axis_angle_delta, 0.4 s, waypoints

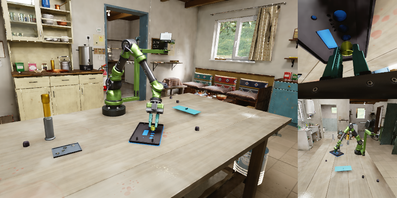R 426 20 49, 36 -39 -85, 74 67 0, 24. Camera 1120 -569 438, -76 60 -25, 61 79 3

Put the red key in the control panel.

position: 0.1 -0.4 -1.4; gripper: 0.0
